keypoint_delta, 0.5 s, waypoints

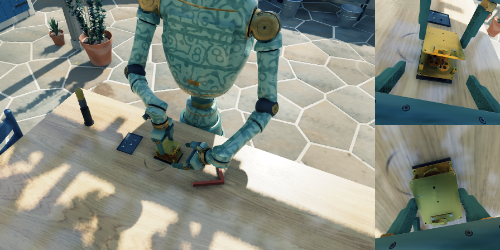R -64 911 744, 16 99 -7, 41 0 91, 73. L 4 931 707, -72 55 43, 48 -6 87, 110. Base. Camera 983, 2 72 69, 100 -3 0

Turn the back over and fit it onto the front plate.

R500506499504499510495499491 B500500500
